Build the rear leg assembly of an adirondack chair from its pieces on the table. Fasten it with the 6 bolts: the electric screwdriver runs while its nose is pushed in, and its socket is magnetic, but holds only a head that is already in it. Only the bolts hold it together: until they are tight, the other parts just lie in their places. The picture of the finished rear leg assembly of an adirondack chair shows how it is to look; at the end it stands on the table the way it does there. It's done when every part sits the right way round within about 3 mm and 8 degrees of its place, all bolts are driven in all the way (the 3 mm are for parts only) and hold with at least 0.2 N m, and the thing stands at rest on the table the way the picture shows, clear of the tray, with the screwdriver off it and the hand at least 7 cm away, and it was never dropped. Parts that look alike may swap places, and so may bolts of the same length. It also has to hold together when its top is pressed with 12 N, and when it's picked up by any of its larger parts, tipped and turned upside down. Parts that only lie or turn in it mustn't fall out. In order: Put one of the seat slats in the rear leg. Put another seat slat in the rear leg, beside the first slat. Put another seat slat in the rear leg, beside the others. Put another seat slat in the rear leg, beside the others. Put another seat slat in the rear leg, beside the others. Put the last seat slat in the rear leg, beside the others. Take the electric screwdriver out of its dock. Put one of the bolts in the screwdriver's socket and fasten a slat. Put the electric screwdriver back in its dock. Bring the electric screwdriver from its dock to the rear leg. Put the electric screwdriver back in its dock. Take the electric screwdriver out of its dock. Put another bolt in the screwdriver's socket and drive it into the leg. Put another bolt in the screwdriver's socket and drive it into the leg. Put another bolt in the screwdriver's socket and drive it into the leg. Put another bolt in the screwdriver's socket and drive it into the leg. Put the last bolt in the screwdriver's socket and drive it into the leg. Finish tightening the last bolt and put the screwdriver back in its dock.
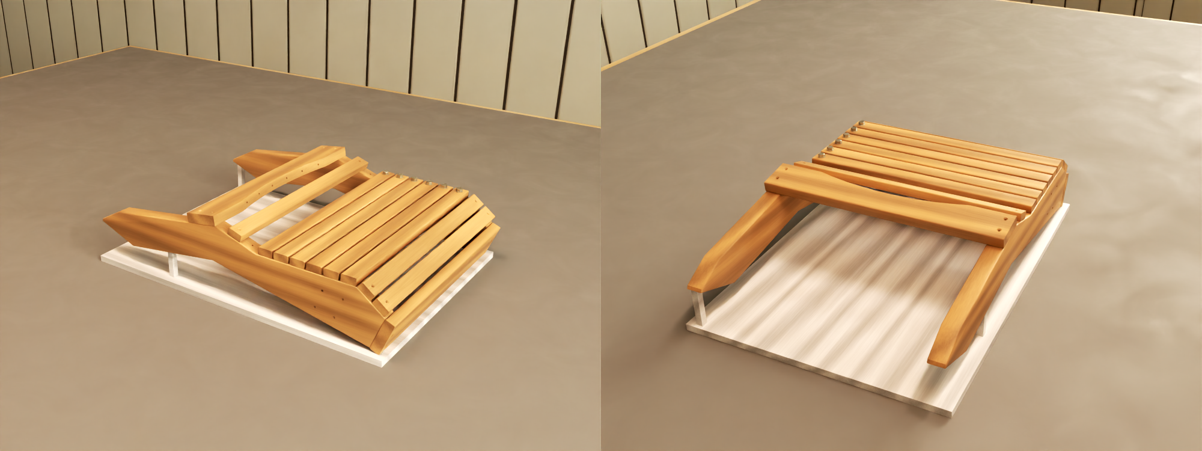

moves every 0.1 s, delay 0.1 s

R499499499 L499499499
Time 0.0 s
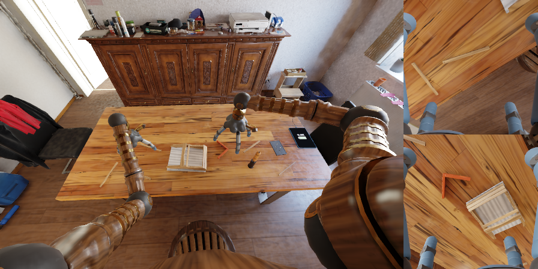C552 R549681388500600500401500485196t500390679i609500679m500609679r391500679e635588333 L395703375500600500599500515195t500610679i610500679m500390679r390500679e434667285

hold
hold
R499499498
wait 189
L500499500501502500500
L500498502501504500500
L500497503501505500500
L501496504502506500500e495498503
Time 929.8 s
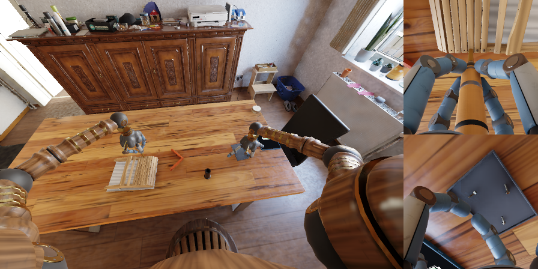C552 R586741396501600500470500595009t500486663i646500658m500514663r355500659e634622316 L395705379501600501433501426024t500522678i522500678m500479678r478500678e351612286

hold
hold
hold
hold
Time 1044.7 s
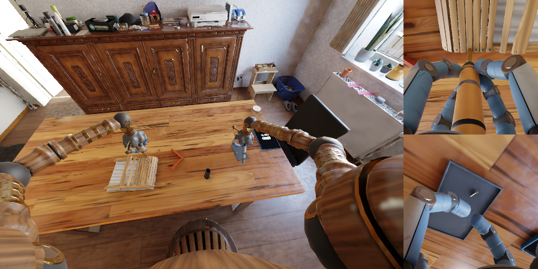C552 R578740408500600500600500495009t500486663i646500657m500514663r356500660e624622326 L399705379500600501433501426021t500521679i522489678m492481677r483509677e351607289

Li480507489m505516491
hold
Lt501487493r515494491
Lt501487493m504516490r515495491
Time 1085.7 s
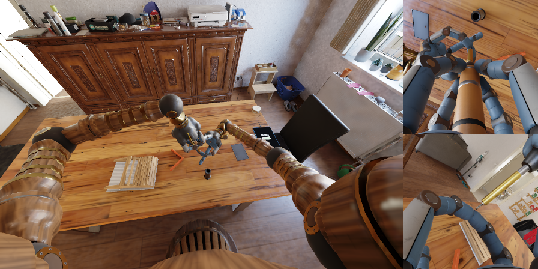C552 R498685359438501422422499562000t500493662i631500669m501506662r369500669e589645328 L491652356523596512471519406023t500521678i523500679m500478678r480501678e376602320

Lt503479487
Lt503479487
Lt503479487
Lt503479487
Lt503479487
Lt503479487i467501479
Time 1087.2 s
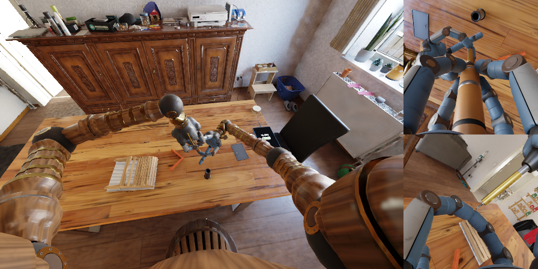C552 R498685359438501422422499562000t500493662i631500669m501506662r369500669e589645328 L491652356523596512471519406023t500521678i523500679m500478678r480501678e376602320

Lt503479487
Lt503479487r525500484
Lt503479487
Lt503479487
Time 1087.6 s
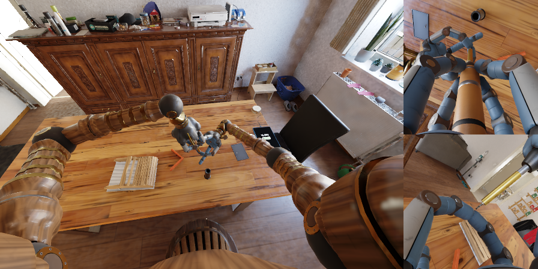C552 R498685359438501422422499562000t500493662i631500669m501506662r369500669e589645328 L491652356523596512471519406023t500521678i523500679m500478678r480501678e376602320

Lt503479487
Lt503479487
Lt503479487
Lt503479487
Lt503479487
Lt503479487
Lt503479487
Lt503479487
Lt503479487
Lt503479487
Lt503479487
Lt503479487
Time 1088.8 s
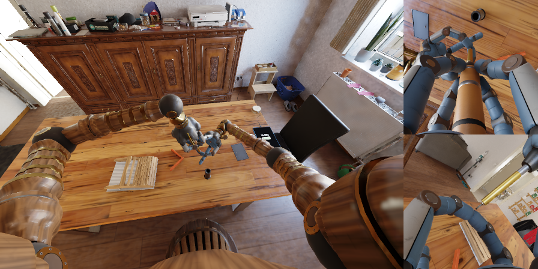C552 R498685359438501422422499562000t500493662i631500669m501506662r369500669e589645328 L491652356523596512471519406023t500521678i523500679m500478678r480501678e376602320

Lt503479487
Lt503479487
Lt503479487
Lt503479487
Lt503479487
Lt503479487
Lt503479487
Lt503479487
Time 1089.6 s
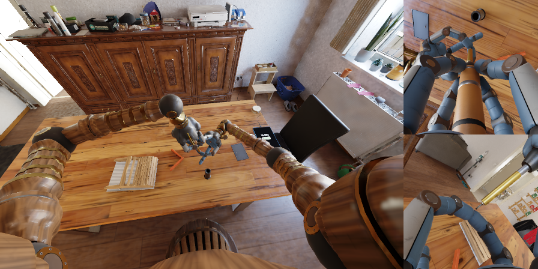C552 R498685359438501422422499562000t500493662i631500669m501506662r369500669e589645328 L491652356523596512471519406023t500521678i523500679m500478678r480501678e376602320

Lt503479487r525501484
Lt503479487
Lt503479487
Lt503479487
Lt503479487
Lt503479487
Lt503479487
Lt503479487
Lt503479487
Lt503479487
Lt503479487
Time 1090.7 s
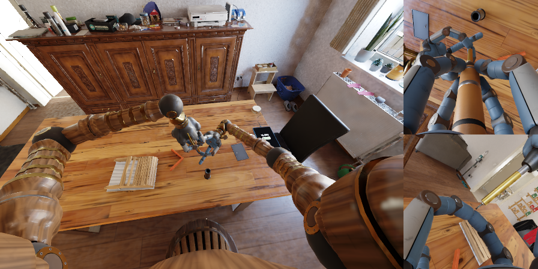C552 R498685359438501422422499562000t500493662i631500669m501506662r369500669e589645328 L491652356523596512471519406023t500521678i523500679m500478678r480501678e376602320

Lt503479487
Lt503479487
Lt503479487
Lt503479487
Lt503479488
Lt503479488
Lt503479487
Lt503479487
Lt503479487
Lt503479488
Lt503479488
Lt503479488
Rt500499500i503500498m499501499r497500498 Lt503479487
Rt500494500i509500493m499506500r491500493 Lt503479487
Rt500490501i513500490m500511501r487500490 Lt503479487
Rt500491501i511500491m500511501r488500491 Lt503479488
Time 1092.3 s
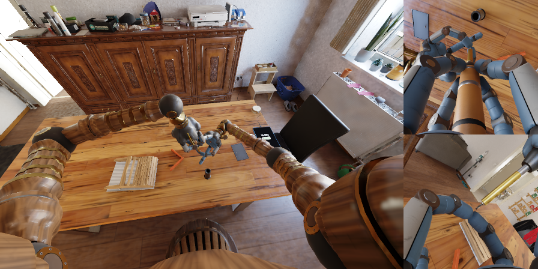C552 R498685359438501422422499562001t500489662i637500665m500509662r363500665e589645328 L491652356523596512471519406024t500521678i523500679m500478678r480501678e376602320

Ri507500494m500507501 Lt503479488
Lt503479487
Lt503479487i467500479
Lt503479487
Lt503479488
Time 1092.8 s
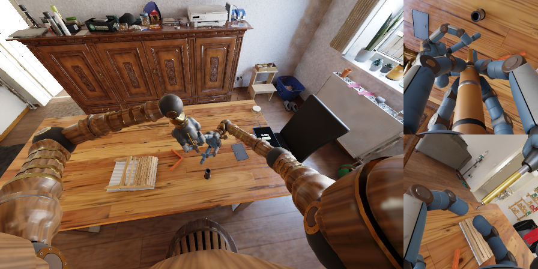C552 R498685359438501422422499562017t500482663i646500657m500518663r354500657e589645328 L491652356523596512471519406024t500521678i523500679m500478678r480501678e376602320

Lt503479488
Lt503479488
Lt503479487
Lt503479487
Lt503479488
Lt503479488
Lt503479488
Lt503479487
Lt503479487
Lt503479487
Lt503479488m501529482
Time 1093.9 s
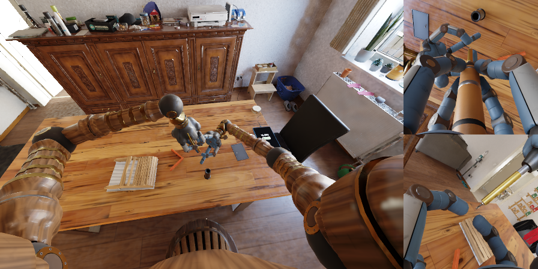C552 R498685359438501422422499562017t500482663i646500657m500518663r354500657e589645328 L491652356523596512471519406024t500521678i523500679m500478678r480501678e376602320

Lt503479488
Lt503479488
Lt503479488
Lt503479487i467501478
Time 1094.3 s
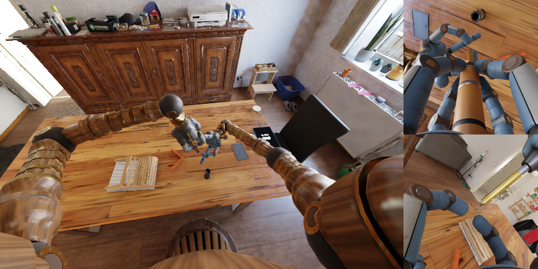C552 R498685359438501422422499562017t500482663i646500657m500518663r354500657e589645328 L491652356523596512471519406024t500521678i523500679m500478678r480501678e376602320

Lt503479487
Lt503479488
Lt503479488i467501479
Lt503479487
Lt503479487
Lt503479488
R502499501 Lt503479488
R504499504 Lt503479488r525500484
R508500508500500498500 Lt503479487
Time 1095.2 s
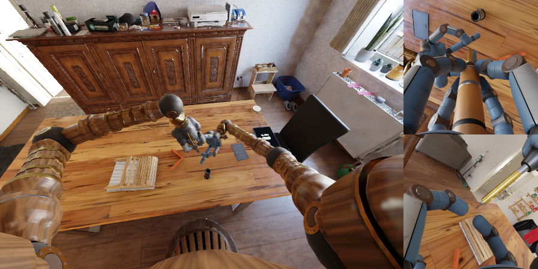C552 R498685360438501422422499562017t500482663i646500657m500518663r354500657e589644329 L491652356523596512471519406024t500521678i523500679m500478678r480501678e376602320

R513502512500500495500t500502500m500498500 Lt503479487
R520504514500501486500t500501499m500499499 Lt503479487
R526506515501502477500t500503498i496500503m500495497r502500502 Lt503479488
R531510513501504467500t500505497i493500506m500493495r507500506e530475510 L499499498t503479488
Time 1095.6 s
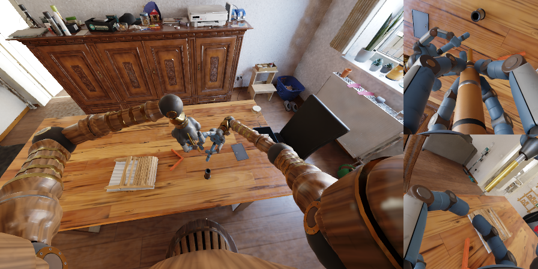C552 R505687365438511423424512563014t500483662i646500657m500517662r354500657e590641331 L491652356523596512471519406024t500521678i523500679m500478678r480501678e376602320

R533514511501508459500t500505497i492500506m500493496r508500507 L497500499t503479488
R534516511502513455500i492500506r508500507e541468503 L491503501500501501500t503479487
R534516512504517454500t500502499i492500506m500497499r508500506 L483507503500503502500t503479487m502529482
R534516512505521456500i492500505r508500506e537465501 L473512505500504503500t503479487
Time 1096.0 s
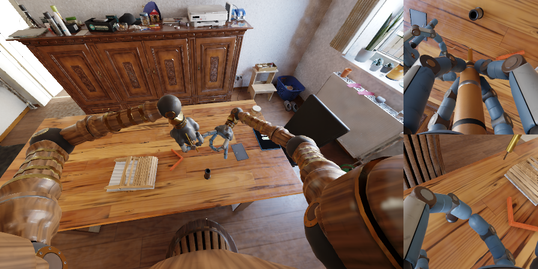C552 R520695372446550432455550574002t500488659i636500665m500510658r362500665e606630333 L488653356522597512469519407024t500521678i523500679m500478678r480501678e374602319

R533516511506524459500t500501500i492500505r507500505 L465515506500505503500t503479487
R532515510508525464500t500497504i511500492m500505505r491500493 L461517507499505503500t503479487
R529514508510526468500i513500491r490500492e525471498 L460518508499505504500t503479487e480498482
R528513508511527471500m500505504 L460519508500505504500t503479487
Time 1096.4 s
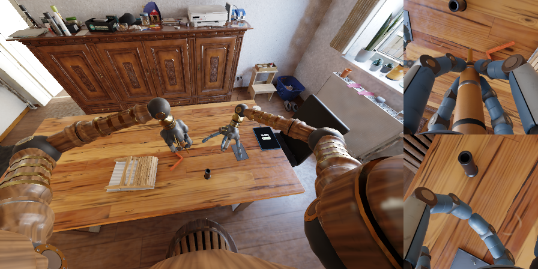C552 R535704378466583456517551584004t500488661i637500665m500511660r364500666e622615332 L473661360519598510462516409023t500521678i523500679m500478678r480500678e366603311

R527513508512528474500i506500495r493500494 L461519509500505504500t503479487m501529482r525501484
R526515507513529477500e511496492 L463519508499505504500t503479487e487497487
R527518508513531480500e508509487 L461519509499506504500t503479487
R530522510513532483500r499500499 L457521510499506504500t503479487
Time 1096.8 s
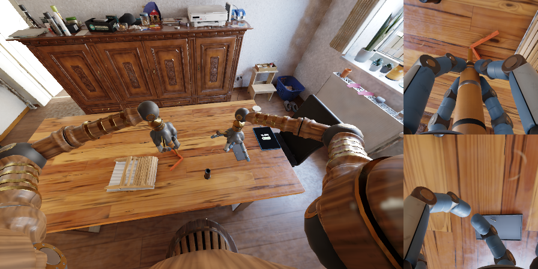C552 R548711383487598484567521572009t500486663i645500658m500514663r355500658e631607330 L456670364514599507453513412023t500521678i523500679m500478678r480501678e359602304

R529527510510531487500i501500499 L454522511499506505500t503479487i467500479
R527532509506529492500 L454521511499506505500t503479487e490496489
R526535508503527496500r498500498 L455520511499506504500t503479488
R526536508502525499500e495524488 L457520510499506504500t503479488
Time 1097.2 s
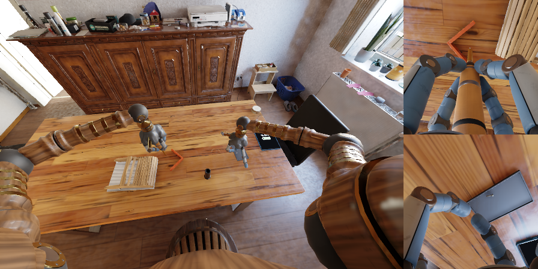C552 R561725389500600498594501535009t500486663i646500657m500514663r356500659e633614324 L435681369509600504444508417023t500521678i523500679m500478678r480501678e353601297

R523533506501523500500 L460520508499506504500t503479488
R520528504500520500500 L464518508499505504500t503479488e497497497
R514520503500514500500 L468517507500504503500t503479488
R508513502501509499500 L473517506500504503500t503479488
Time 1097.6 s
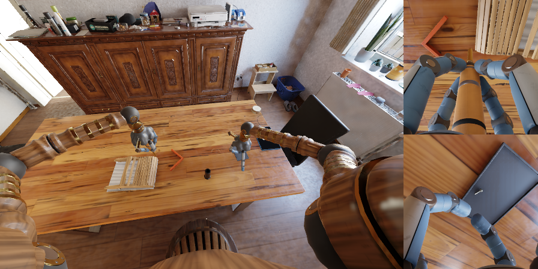C552 R571738392500600499600500502009t500486663i646500657m500514663r356500659e631623319 L418690373504600501437503422023t500521678i523500679m500478678r480501678e350601293

R503507500501505499500 L478516504500503502500t503479488
L482512502499503502500t503479488
R501499499 L487508501t503479488
L492505501t503479487e501499503
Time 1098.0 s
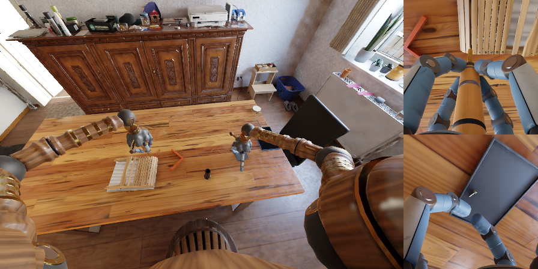C552 R572741393500600499600500496009t500486663i646500657m500514663r356500659e630626317 L409697375501600500433501426023t500521678i523500679m500478678r480501678e350602291

L496502500t503479487
Lt503479488
Lt503479488
Lt503479488
Lt503479488
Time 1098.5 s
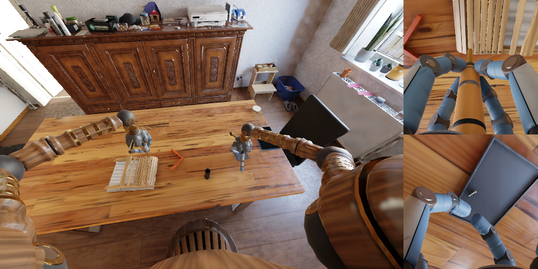C552 R573741393500600499600500496009t500486663i646500657m500514663r356500659e630626317 L407698376501600500433501426023t500521678i523500679m500478678r480501678e350601292

Lt503479488
Lt503479487
Lt503479487
Lt503479488i467500479
Lt503479488
Lt503479488
Lt503479488
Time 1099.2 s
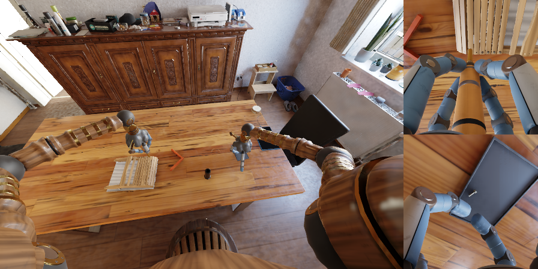C552 R573741393500600499600500496009t500486663i646500657m500514663r356500659e630626317 L407698376501600500433501426023t500521678i523500679m500478678r480501678e350601292

Lt503479488
Lt503479488
Lt503479488
Lt503479488
Lt503479488
Lt503479488
Lt503479488
Lt503479487
Lt503479487m501529482
Lt503479488
Lt503479488
Lt503479488
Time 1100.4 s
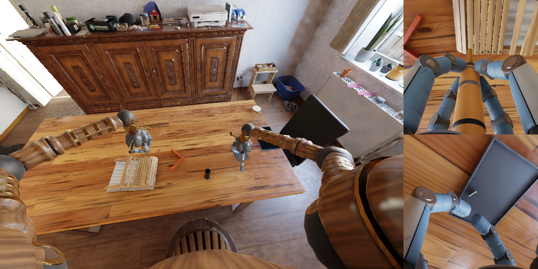C552 R573741393500600499600500496009t500486663i646500657m500514663r356500659e630626317 L407698376501600500433501426023t500521678i523500679m500478678r480501678e350601292

Lt503479488
Lt503479488
Lt503479488
Lt503479488
Lt503479488
Lt503479488
Lt503479488
Lt503479488
Lt503479488
Lt503479488
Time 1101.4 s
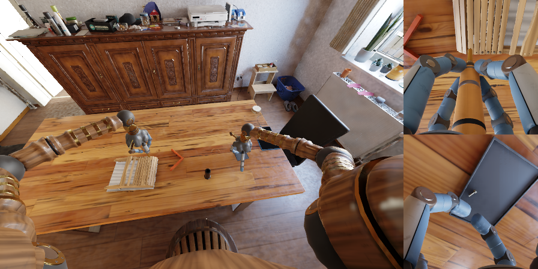C552 R573741393500600499600500496009t500486663i646500657m500514663r356500659e630626317 L407698376501600500433501426023t500521679i523500679m500478678r480501678e350601292

Lt503479488
Lt503479487
Lt503479487
Lt503479488
Lt503479488
Lt503479488
Lt503479488
Lt503479488
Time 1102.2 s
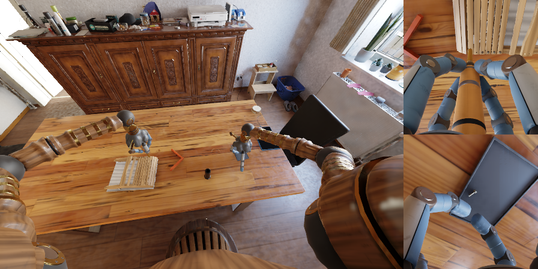C552 R573741393500600499600500496009t500486663i646500657m500514663r356500659e630626317 L407698376501600500433501426023t500521679i523500679m500478678r480501678e350601292

Lt503479487
Lt503479487
Lt503479488
Lt503479488
Lt503479488
Lt503479488
Lt503479487
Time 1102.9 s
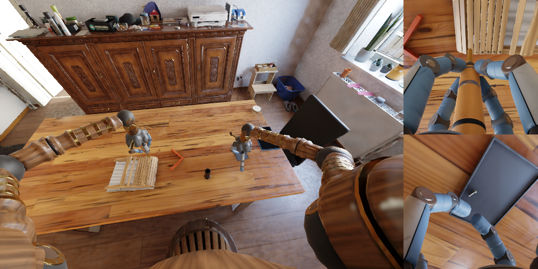C552 R573741393500600499600500496009t500486663i646500657m500514663r356500659e630626317 L407698376501600500433501426023t500521679i523500679m500478678r480501678e350601292

Lt503479487
Lt503479488
Lt503479488
Lt503479488
Lt503479487
Lt503479487
Lt503479488
Lt503479488
L499498499t503479488
L497499501t503479487
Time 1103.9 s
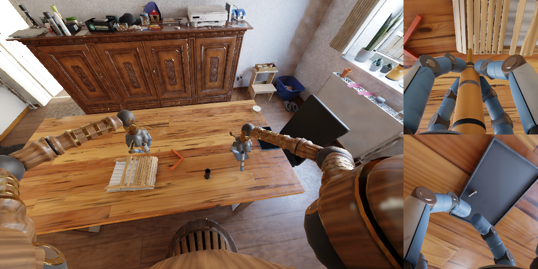C552 R573741393500600499600500496009t500486663i646500657m500514663r356500659e630626317 L407698376501600500433501426023t500521678i523500679m500478678r480501678e350601292

L495499503t503479487
L494500505t503479488
L492501507t503479488
L493501506t503479488
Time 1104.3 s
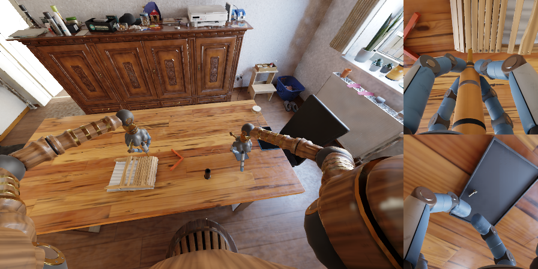C552 R573741393500600499600500496009t500486663i646500657m500514663r356500659e630626317 L405699377501600500433501425023t500521678i523500679m500478678r480501678e350601292

L494501504t503479487r525500484
L497501501501501501500t503479487
L499502499t503479488
L500502499t503479488
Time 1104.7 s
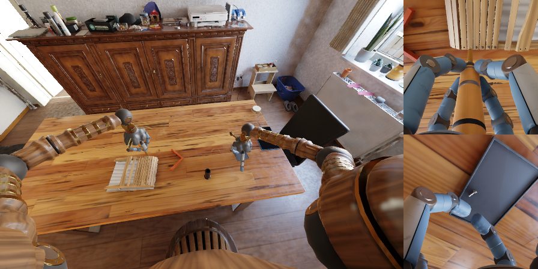C552 R573741393500600499600500496009t500486663i646500657m500514663r356500659e630626317 L402700379501600500433501426023t500521678i523500679m500478678r480501678e351602292

L500502499t503479488
L500501499t503479488
L500500498t503479487
Lt503479487
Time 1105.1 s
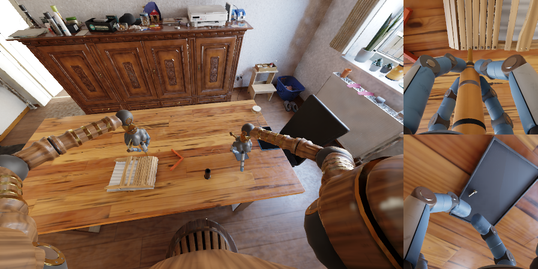C552 R573741393500600499600500496009t500486663i646500657m500514663r356500659e630626317 L402701380500600501433501426023t500521678i523500679m500478678r480501678e351603292

Lt503479488
Lt503479488
Lt503479488
Lt503479488
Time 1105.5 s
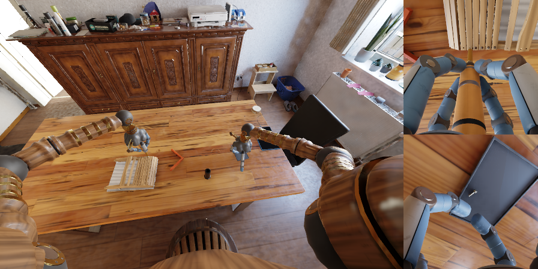C552 R572741393500600499600500496009t500486663i646500657m500514663r356500659e630626318 L402702380500600501433501426023t500521678i523500679m500478678r480500678e351603292

Lt503479488
Lt503479488
L500499499t503479488
L500497499t503479488
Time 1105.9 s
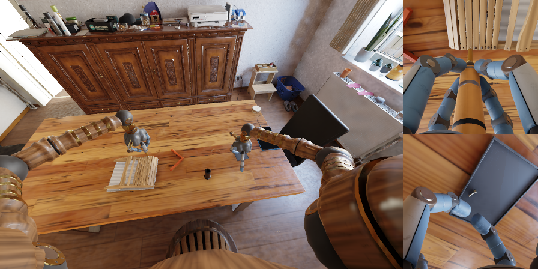C552 R572741393500600499600500496009t500486663i646500657m500514663r356500659e630626318 L402701379500600501433501426023t500521678i523500679m500478678r480500678e351603292

Lt503479487
Lt503479487
L501499499t503479487
Lt503479488
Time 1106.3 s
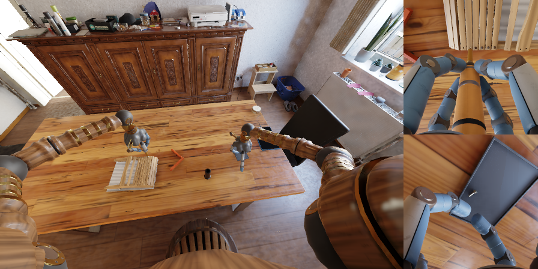C552 R573741393500600499600500496009t500486663i646500657m500514663r356500659e630626317 L402701379500600501433501426023t500521678i523500679m500478678r480501678e351603292

L501500499t503479488
Lt503479488
Lt503479487
Lt503479487
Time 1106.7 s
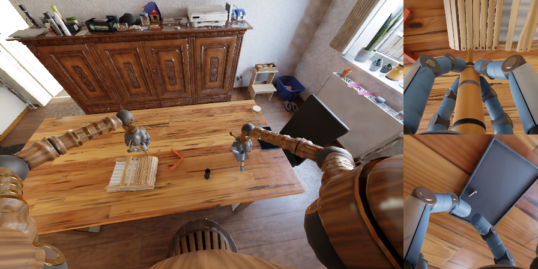C552 R573741393500600499600500496009t500486663i646500657m500514663r356500659e630626317 L403702379500600500433500426023t500521679i523500679m500478678r480501678e351603292

Lt503479487
Lt503479488
Lt503479488
Lt503479488
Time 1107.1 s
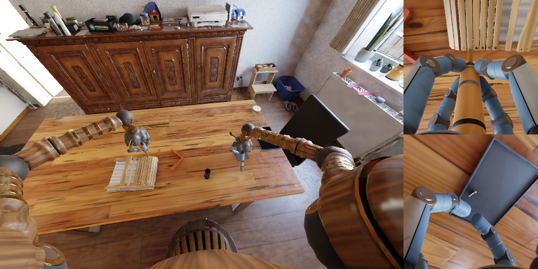C552 R573741393500600499600500496009t500486663i646500657m500514663r356500659e630626317 L403702379500600500433500426023t500521678i523500679m500478678r480501678e351603292

L500499499t503479487
L499500498t503479487
L499501498t503479487
L499501499t503479488
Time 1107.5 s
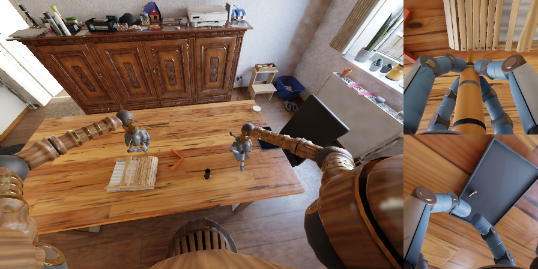C552 R573741393500600499600500496009t500486663i646500657m500514663r356500659e630626317 L402702379500600500433500426023t500521678i523500679m500478678r480501678e351603292

L500501499t503479488
Lt503479488
L500500499t503479487
L500500499t503479487
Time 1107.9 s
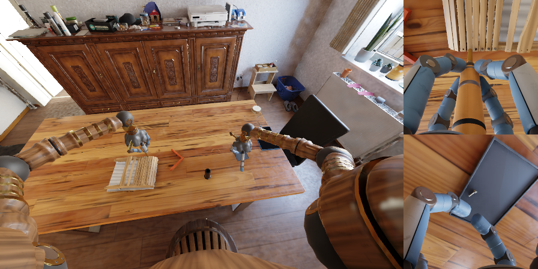C552 R573741393500600499600500496009t500486663i646500657m500514663r356500659e630626317 L402703379500600501433501426023t500521678i523500679m500478678r480501678e351604292

Lt503479488
Lt503479488
Lt503479488
Lt503479488
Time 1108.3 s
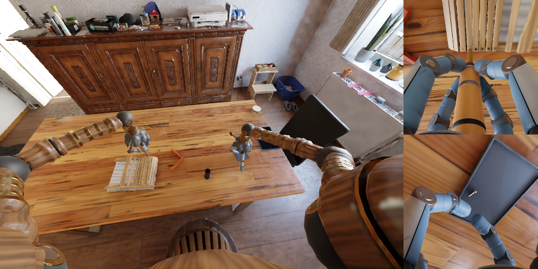C552 R573741393500600499600500496009t500486663i646500657m500514663r356500659e630626318 L402703379500600501433501426023t500521678i523500679m500478678r480500678e351604292

Lt503479487
Lt503479487
Lt503479487
Lt503479488
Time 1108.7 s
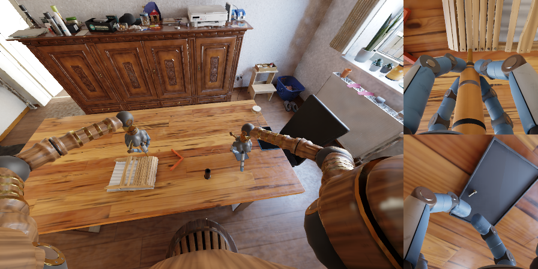C552 R572741393500600499600500496009t500486663i646500657m500514663r356500659e630626318 L402703379500600501433500426023t500521678i523500679m500478678r480500678e351604292

Lt503479488
Lt503479488
Lt503479487
Lt503479487
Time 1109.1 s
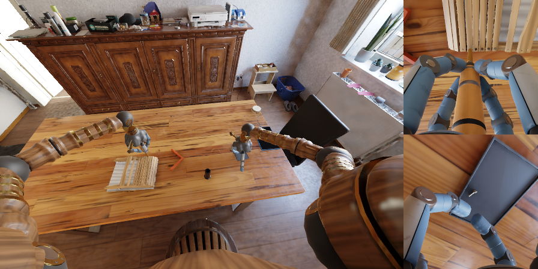C552 R572741393500600499600500496009t500486663i646500657m500514663r356500659e630626318 L402703379500600501433500426023t500521678i523500679m500478678r480500678e351604292

Lt503479488
Lt503479488
Lt503479487
Lt503479487
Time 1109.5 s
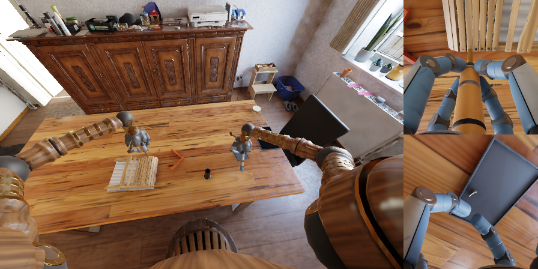C552 R572741393500600499600500496009t500486663i646500657m500514663r356500659e630626318 L402703379500600501433500426023t500521678i523500679m500478678r480500678e351604292

Lt503479488
Lt503479488
Lt503479488
Lt503479487
